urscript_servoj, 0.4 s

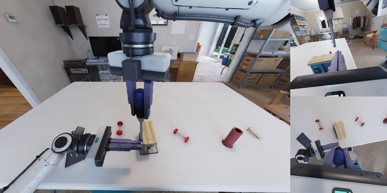R joints 128 9 -94 86 -53 95 97, 380 13 297, 0 0 -100, -35 -94 0, 30. L joints 9 37 -19 118 109 -60 118, 371 23 134, 5 -99 -14, -100 -5 0, 2. Torso joints 266. Base. Camera 159 0 495, 84 0 -54, 0 -100 0
servoj([2.2340, 0.1651, -1.6485, 1.5026, -0.9258, 1.6520, 1.6968]) # right
rq_move(195) # right
servoj([0.1626, 0.6447, -0.3301, 2.0575, 1.8958, -1.0553, 2.0635]) # left
rq_move(252) # left
set_torso([0.266])
set_base([0.000, 0.000, 0.0000])

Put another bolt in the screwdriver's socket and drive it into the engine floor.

servoj([2.2509, 0.1802, -1.6308, 1.5668, -0.9024, 1.6412, 1.7480]) # right
rq_move(255) # right
servoj([0.1252, 0.6395, -0.3182, 2.0643, 1.9252, -1.0632, 2.0219]) # left
rq_move(255) # left
set_base([0.000, 0.000, 0.0002])
